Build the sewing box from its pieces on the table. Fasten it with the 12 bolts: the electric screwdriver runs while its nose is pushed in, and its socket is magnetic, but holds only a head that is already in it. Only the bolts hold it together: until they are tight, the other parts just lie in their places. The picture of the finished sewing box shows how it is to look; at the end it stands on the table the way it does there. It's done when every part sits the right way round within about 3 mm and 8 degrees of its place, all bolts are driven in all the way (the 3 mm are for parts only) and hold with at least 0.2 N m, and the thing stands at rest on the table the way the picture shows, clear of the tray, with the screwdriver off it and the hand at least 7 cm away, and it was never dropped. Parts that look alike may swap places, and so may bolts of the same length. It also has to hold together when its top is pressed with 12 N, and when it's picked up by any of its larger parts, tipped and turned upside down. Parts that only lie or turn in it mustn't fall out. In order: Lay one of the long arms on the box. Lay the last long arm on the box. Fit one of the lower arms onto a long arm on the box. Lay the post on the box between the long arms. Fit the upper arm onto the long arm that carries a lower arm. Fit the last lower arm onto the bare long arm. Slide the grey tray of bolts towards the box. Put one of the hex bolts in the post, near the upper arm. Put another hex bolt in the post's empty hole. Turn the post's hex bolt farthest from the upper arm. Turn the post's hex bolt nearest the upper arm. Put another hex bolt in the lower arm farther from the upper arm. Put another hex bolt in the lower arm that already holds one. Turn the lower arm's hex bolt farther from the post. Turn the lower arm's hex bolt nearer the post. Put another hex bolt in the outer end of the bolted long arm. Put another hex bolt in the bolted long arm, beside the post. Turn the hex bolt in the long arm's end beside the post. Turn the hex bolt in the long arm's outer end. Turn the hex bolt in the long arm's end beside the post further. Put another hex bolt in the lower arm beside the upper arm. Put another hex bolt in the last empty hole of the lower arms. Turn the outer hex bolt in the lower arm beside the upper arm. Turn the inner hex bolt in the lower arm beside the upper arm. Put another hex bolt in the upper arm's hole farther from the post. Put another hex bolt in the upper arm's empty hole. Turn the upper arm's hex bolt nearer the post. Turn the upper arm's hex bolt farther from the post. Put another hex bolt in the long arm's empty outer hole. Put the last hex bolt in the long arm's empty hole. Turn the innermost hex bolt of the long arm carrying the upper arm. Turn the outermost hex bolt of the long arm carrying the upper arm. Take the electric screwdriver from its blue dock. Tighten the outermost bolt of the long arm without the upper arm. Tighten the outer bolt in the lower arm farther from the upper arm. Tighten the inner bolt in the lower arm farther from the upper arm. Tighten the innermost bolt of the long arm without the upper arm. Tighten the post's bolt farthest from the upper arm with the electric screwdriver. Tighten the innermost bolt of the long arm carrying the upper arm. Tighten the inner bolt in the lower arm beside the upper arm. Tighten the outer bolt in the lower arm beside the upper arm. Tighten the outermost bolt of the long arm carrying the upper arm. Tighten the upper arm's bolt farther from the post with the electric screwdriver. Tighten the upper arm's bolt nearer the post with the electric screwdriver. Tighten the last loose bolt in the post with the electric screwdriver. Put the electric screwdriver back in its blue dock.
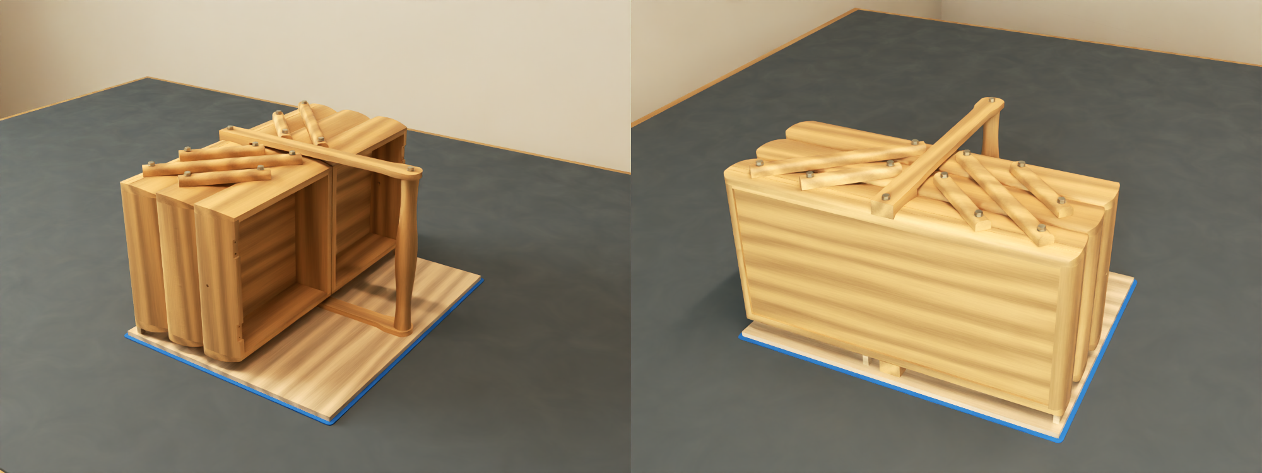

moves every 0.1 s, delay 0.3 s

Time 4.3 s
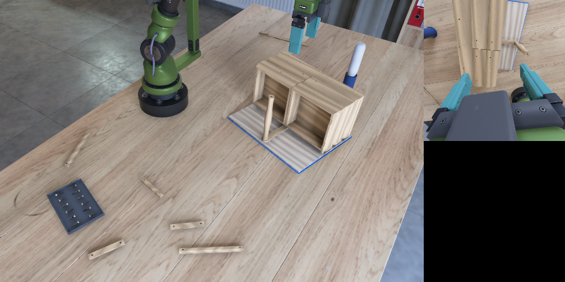C544 R561619470500600500443500418094e487566493

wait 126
R500496499
R499492498500500500488
R495497489500498500500
R491505478500496500472
R487514468500495500500
R484520462500494500471
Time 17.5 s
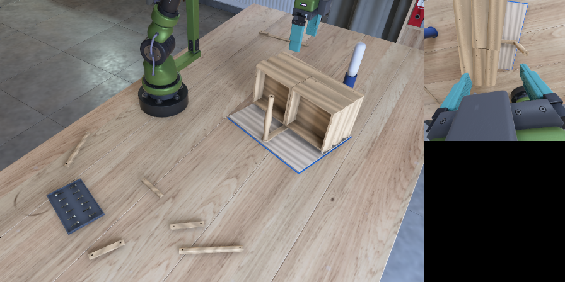C544 R561617470500600501443500418094e487566492

R482522459500493500500
R482523458500493500500
R482523458500494500500
R482522459500494500500
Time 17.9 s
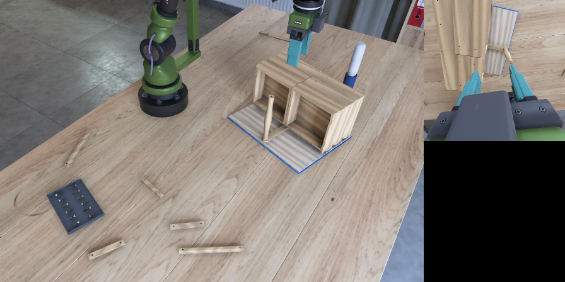C544 R555624455500600501450501413055e485566490

R481521460500493500500
R479521460499493500500
R479523460499493500500
R480523460500494500500
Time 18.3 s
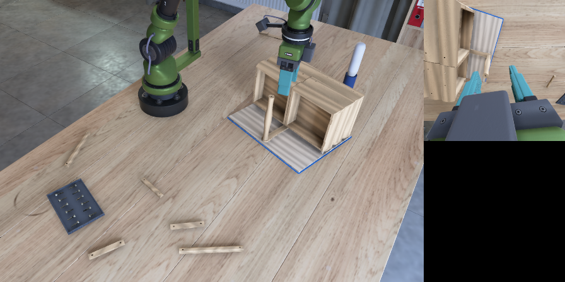C544 R547633438500600501459501409055e485567484

R480522459500494500500
R479520459499494500500
R478520459499493500500
R478520460500493500500
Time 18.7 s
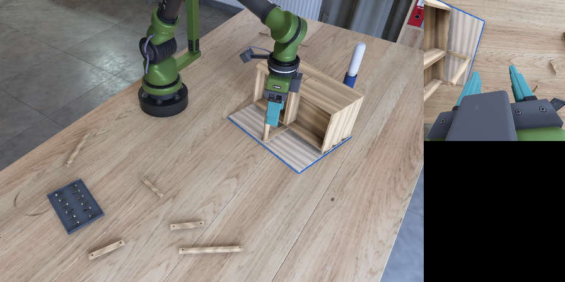C544 R538643420500600501468501405055e486570477

R477521460500494500500
R476522461500494500500
R475523461499493500500
R476522462499493500500
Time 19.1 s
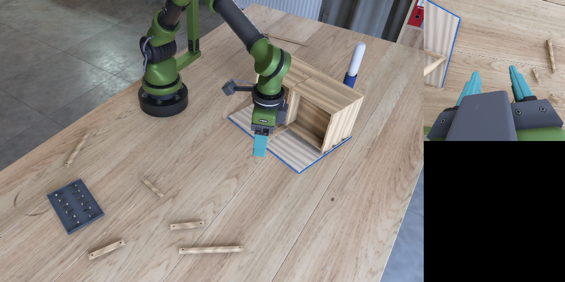C544 R529652403500600501478501402055e487574467

R476522463500494500500
R476522463500494500500
R475522463499494500500
R474522464499494500500
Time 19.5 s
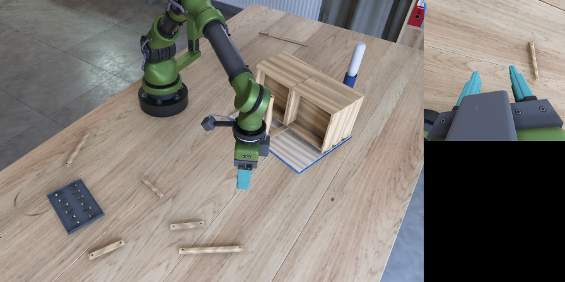C544 R519661386500600501488501401055e486582455

R473521463499494500500
R473520463499493500500
R476518468500494500500
R481516475500496500500
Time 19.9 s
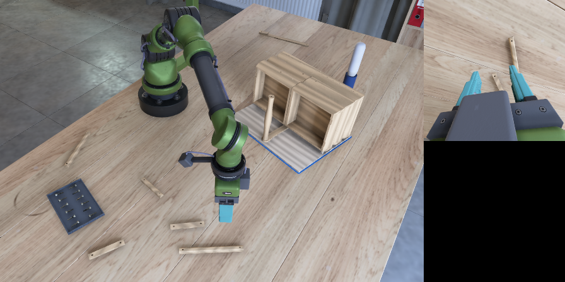C544 R508671371500600501497501400055e484592443

R488514484499498500500
R495511493499499500500
R499506498
hold
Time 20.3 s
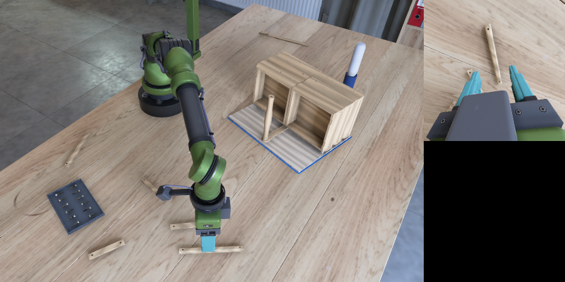C544 R498678358500600501504501400055e479607433

hold
hold
hold
hold
hold
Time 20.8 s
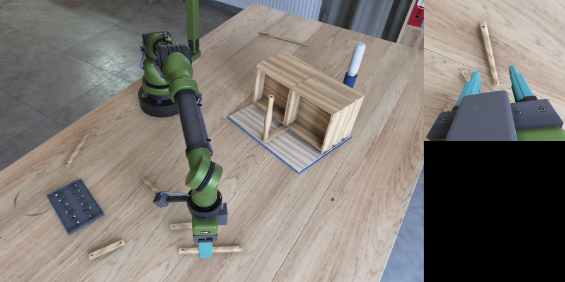C544 R497681357500600500505500400055e479609432

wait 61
R500501501500500500495
R501503501
R502507501
R503512503
R504516503500500500496
R505518502500500500496
R504518502500500500496
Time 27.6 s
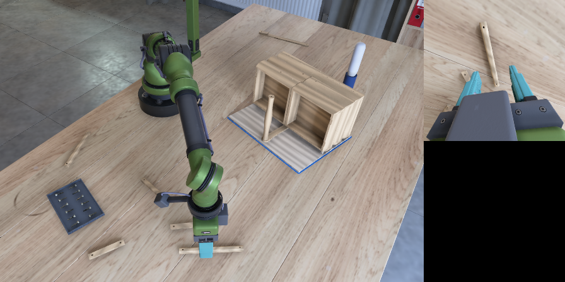C544 R498682358500600500505500400052e479609432

R503513501500500500496
R501508500500500500496
R500505500500500500496
R500503500500500500496
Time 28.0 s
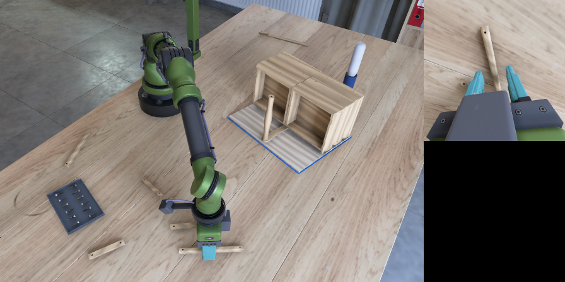C544 R499689359500600500505500400044e480611431

R500502500500500500496
R500501499500500500496
R500501500500500500496
R499500500500500500496
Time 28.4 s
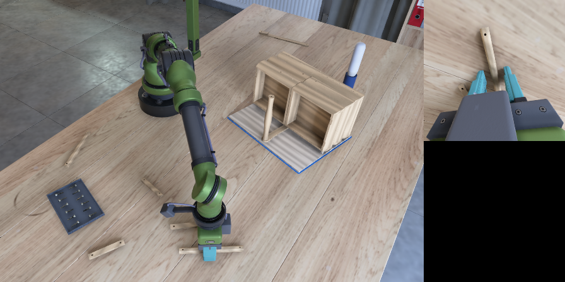C544 R500692359500600501505501400036e480612431

R500500500500500500496
R500500500500500500496
R500500500
R500500500500500500496
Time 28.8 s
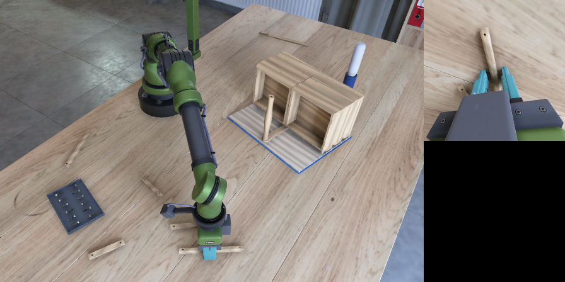C544 R500692359500600501505501400028e480613431

hold
R500500500500500500496
hold
R500500500500500500496
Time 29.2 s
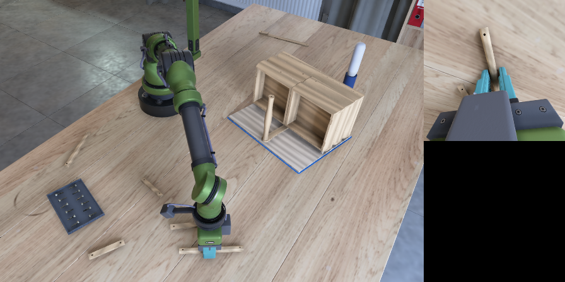C544 R500692359500600501505501400020e480613431

hold
R500500500500500500497
hold
R500500500500500500497
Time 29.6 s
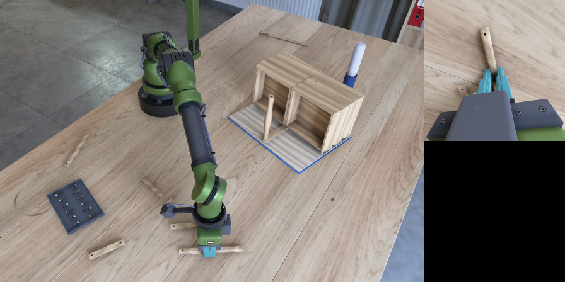C544 R500692359500600500505500400012e480613431

R500500500500500500497
R500500500500500500497
R500500500500500500497
R500500500500500500497
R500500500500500500497
hold
R500500500500500500497
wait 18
R500497500
R500493500
R502486502
R506478507500498500500
R513473514500495500500
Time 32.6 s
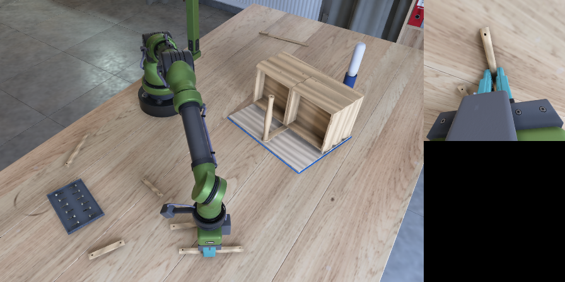C544 R500692359500600501505501400012e480612431

R521474523500492500500
R526476529500489500500
R528476532500488500500
R528476533501489500500
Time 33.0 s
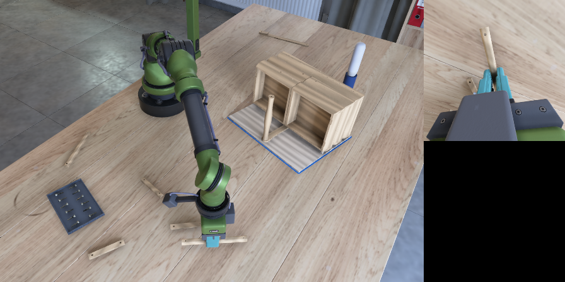C544 R502684362500600500508500400012e481606434

R528476535501489500500
R527477536500488500500
R526478536500488500500
R525478536501488500500
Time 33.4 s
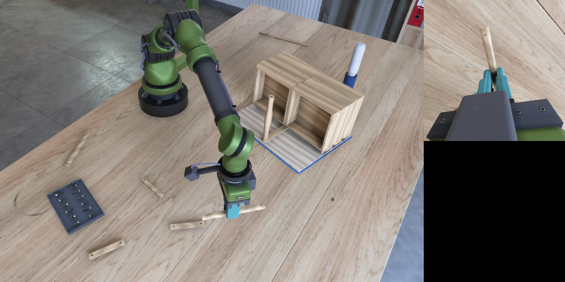C544 R514673375500600500524500403012e484593443

R525477536501488500500
R525477536500488501500
R524477537500488501500
R522478538501489500500
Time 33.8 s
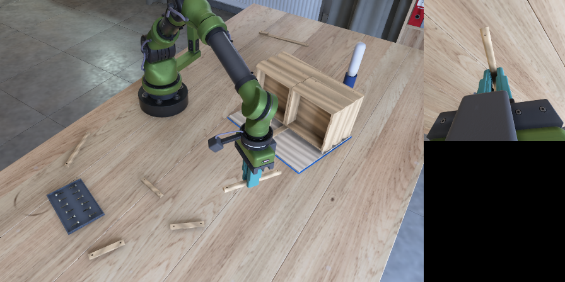C544 R525663390500600500541500409012e486583454

R522478538501489500500
R521479539500488500500
R520480539500487500500
R519483540501487500500
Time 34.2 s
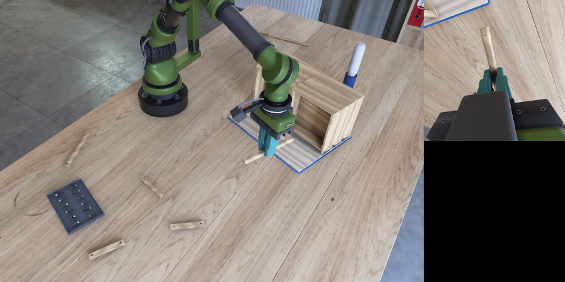C544 R535654406500600500556500417012e486576463

R519488543501487500500
R519492545500487500500
R518495547500486500500
R517498547500486500500
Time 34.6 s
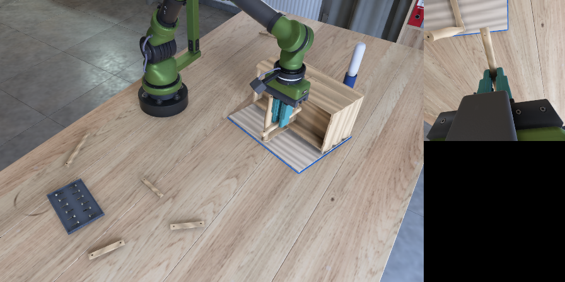C544 R544645423500600500571500429012e486571472

R516499547500486500500
R515499547501486500500
R514498548501485500500
R512498549500485500500
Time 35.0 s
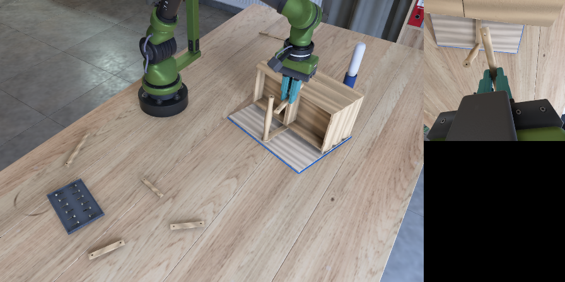C544 R552643443500600500584500445012e485568479

R510498550500485500500
R508498549500485500500
R507499548500485500500
R506502544501486500500
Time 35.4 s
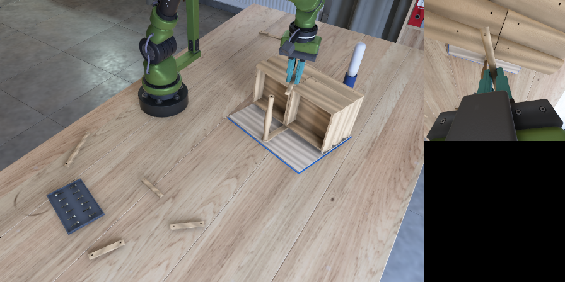C544 R558642463499600500594500465012e485567485

R505503537501489500500
R503506525500493500500
R502509512500496500500
R501508503
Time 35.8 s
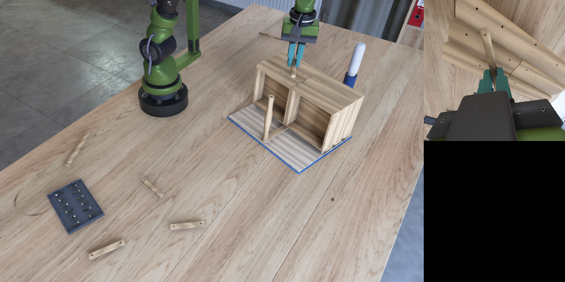C544 R561642484500600500599500486012e485566490

R500504501
hold
hold
hold
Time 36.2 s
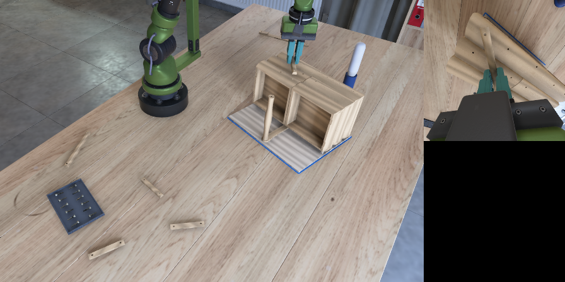C544 R562645490499600500600501493012e487567490

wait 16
R500502500
R500504500
R500506500
R500506500
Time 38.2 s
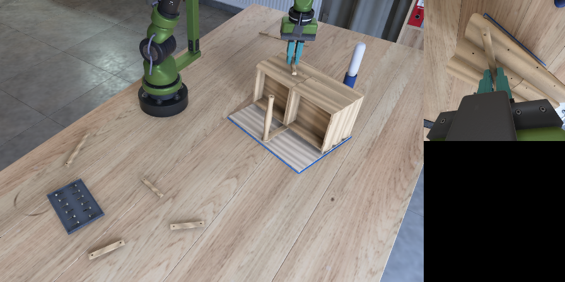C544 R562645490500600500600500493012e487567490

R500506500
R500505499
R499504499
R499503500
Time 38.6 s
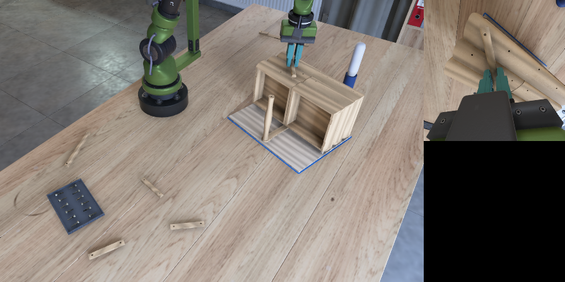C544 R562648490500600500600500493012e487567490

R500502500
R500502500
hold
R500501500
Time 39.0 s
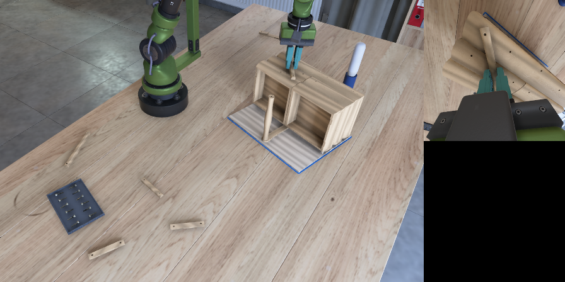C544 R561649490500600500600500493012e488567490

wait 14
R501500500
R501501500
hold
R500501500
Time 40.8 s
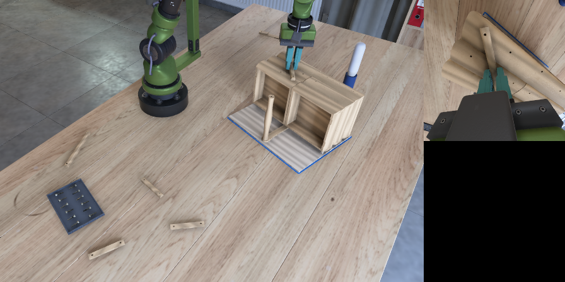C544 R562650490500600500600500493012e488567490

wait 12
R500500500500500500508
hold
hold
hold
hold
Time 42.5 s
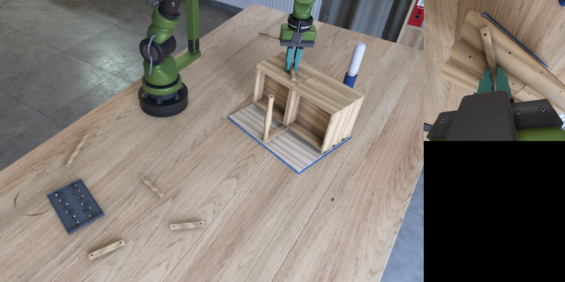C544 R562650490500600500600500493012e488567490

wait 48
R500497500
R500493499
R499486497500501500500
R497479493500503500514
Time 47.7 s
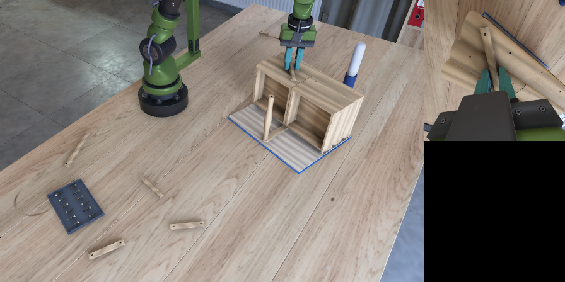C544 R562650490500600500600500493020e488567490

R493482481500508500500
R489491467500514500524
R485498459500518500500
R483500456500519500525
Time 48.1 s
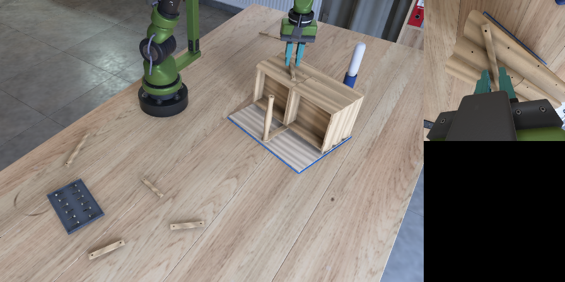C544 R561645489500600500600500491020e486566490

R481501457500519500500
R480500459500519500504
R478499461500518500500
R476500462500518501500
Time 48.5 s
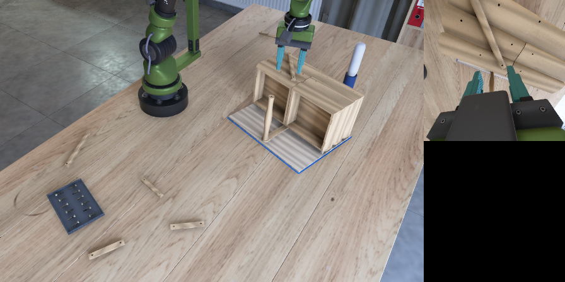C544 R555642473500600500595500468051e482565489

R475501463500519501500
R475500464500519500500
R473501465499519500500
R469503467499519500500
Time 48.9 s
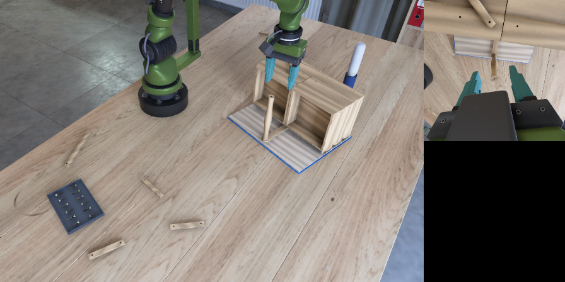C544 R546642456500600500582501443055e478564487

R467505469500518500500
R467505469500518500500
R466506471500519501500
R464506474500519500500
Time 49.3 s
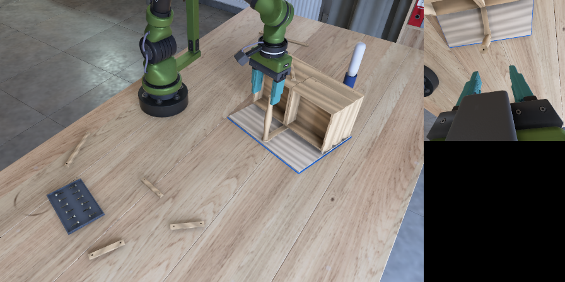C544 R534643441500600500563500422055e475564486

R463507476500519500500
R462509478500519500500
R462511480500519501500
R461510482500518501500
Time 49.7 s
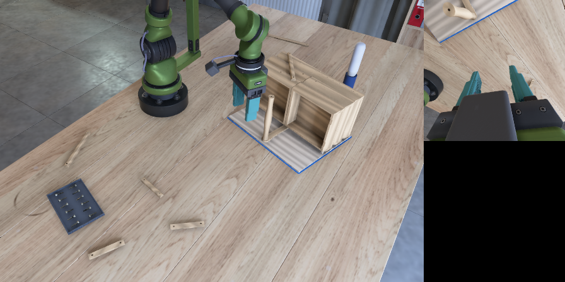C544 R519645429500600501539501408055e472563485

R461509483500518500500
R461509485500519500500
R461509487499519500500
R459509490499519501500
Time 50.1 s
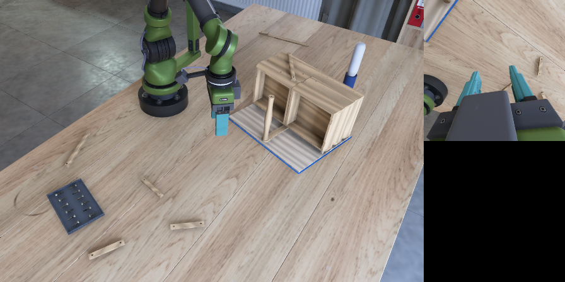C544 R503650420500600501512501401055e469563483

R458509493500519500500
R458510495500518500500
R458510497500518500500
R459511499500519500500
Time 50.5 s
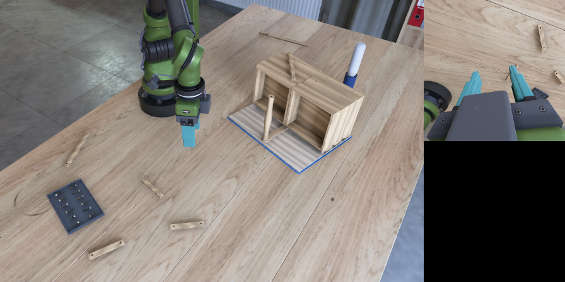C544 R486653414500600500483500401055e467563482

R460511501500519501500
R460511504500519501500
R460510505500518500500
R460510507500518500500
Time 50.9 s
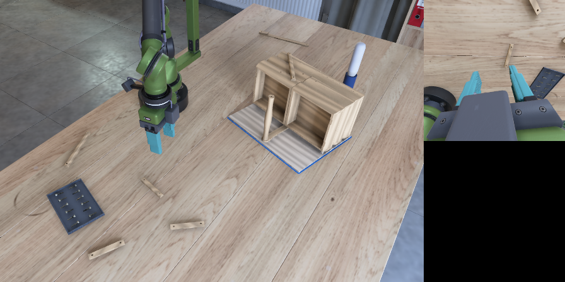C544 R468658413501600500457501410055e464563481

R461510508500519500500
R462510509500519500500
R463509511500519500500
R462510513500518501500
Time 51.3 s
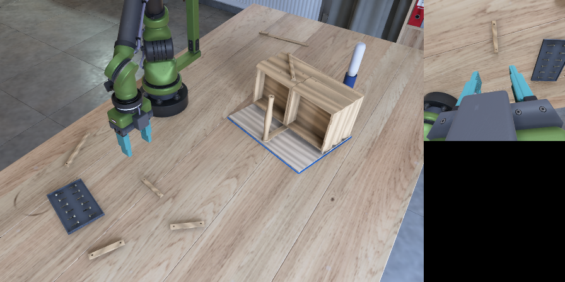C544 R451662415501600500434501425055e461564480

R463510516500519501500
R465510518500519500500
R467510520500519500500
R468510521500518500500e497502494
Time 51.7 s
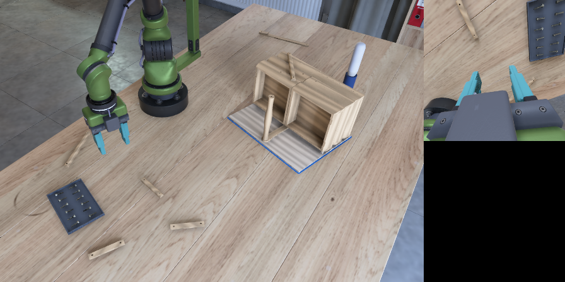C544 R435667420501600500416501446055e459564478

R469511522500518500500
R470512523500519500500e498504490
R471511525500519501500
R473511526501518501500e498505488
